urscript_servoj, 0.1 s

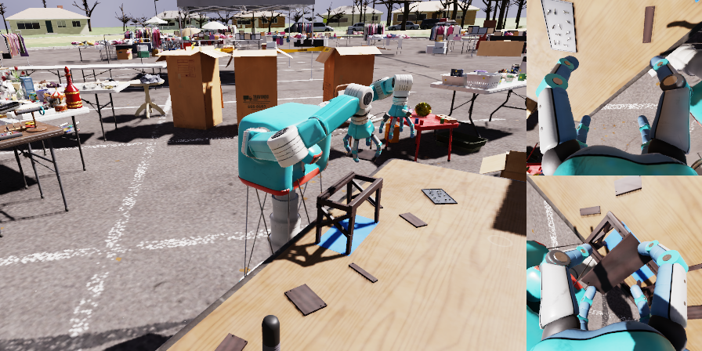R joints 95 59 -51 107 -64 91 -14, 403 -123 317, 0 35 -94, 0 -94 -35, 80, tips 0 -47 123, 50 0 123, 0 46 123, -51 0 123. L joints 96 80 -62 116 -66 101 -29, 386 290 280, 0 0 -100, 0 -100 0, 120, tips 0 67 123, 67 0 123, 0 -66 123, -66 0 123. Torso joints 351. Base. Camera 850 -1279 722, -56 74 -38, 80 60 -2
servoj([1.6535, 1.0288, -0.8891, 1.8742, -1.1225, 1.5856, -0.2447]) # right
rq_move(94) # right
set_thumb([0.000, -0.047, 0.123]) # right
set_index([0.050, 0.000, 0.123]) # right
set_middle([0.000, 0.046, 0.123]) # right
set_ring([-0.051, 0.000, 0.123]) # right
servoj([1.6766, 1.4022, -1.0878, 2.0215, -1.1442, 1.7667, -0.5145]) # left
rq_move(13) # left
set_thumb([0.000, 0.067, 0.123]) # left
set_index([0.067, 0.000, 0.123]) # left
set_middle([0.000, -0.066, 0.123]) # left
set_ring([-0.066, 0.000, 0.123]) # left
set_torso([0.351])
set_base([0.000, 0.000, 0.0000])

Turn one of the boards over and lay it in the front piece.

servoj([1.6711, 1.0251, -0.9172, 1.8773, -1.1326, 1.6341, -0.2384]) # right
rq_move(93) # right
set_thumb([0.000, -0.046, 0.124]) # right
set_index([0.010, 0.000, 0.112]) # right
set_middle([0.000, 0.047, 0.123]) # right
set_ring([-0.010, 0.000, 0.112]) # right
rq_move(12) # left
set_thumb([0.000, 0.066, 0.123]) # left
